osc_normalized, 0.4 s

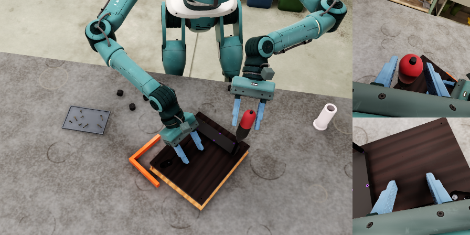R 649 -135 826, 48 39 -78, 63 -77 0, 56. L 664 2 1003, 80 -25 -55, -26 -96 5, 50. Base. Camera 1154 -239 1830, -54 6 -84, 10 100 0

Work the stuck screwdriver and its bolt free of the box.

[0.000, 0.000, 0.000, 0.000, 0.000, 0.000, -0.02, 0.088, -0.017, -0.006, 0.000, 0.000, 0.000, 0.08, 0.000, 0.000, 0.000]
